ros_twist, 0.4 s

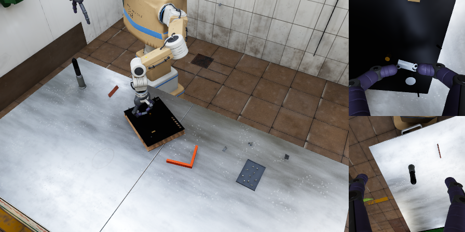R 400 -86 423, 0 0 -100, 0 100 0, 126, tips 0 -74 146, 0 74 147. L 406 458 94, -1 0 -100, 100 0 -1, 29, tips 0 24 130, 0 -22 130. Base. Camera 956 1374 1270, -42 -51 -75, -77 64 0

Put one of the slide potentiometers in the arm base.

right_twist: {linear: {x: 0.000, y: 0.001, z: 0.000}, angular: {x: 0.00, y: 0.00, z: 0.00}}
right_gripper: {position: 0.126}
right_thumb: {thumb_x: 0.000, thumb_y: 0.000, thumb_z: 0.000}
right_index: {index_x: 0.000, index_y: 0.000, index_z: 0.000}
left_twist: {linear: {x: -0.031, y: 0.210, z: 0.001}, angular: {x: 0.00, y: 0.00, z: 0.28}}
left_gripper: {position: 0.015}
left_thumb: {thumb_x: 0.000, thumb_y: 0.000, thumb_z: 0.000}
left_index: {index_x: 0.000, index_y: 0.000, index_z: 0.000}
cmd_vel: {linear: {x: 0.000, y: 0.000}, angular: {z: 0.000}}
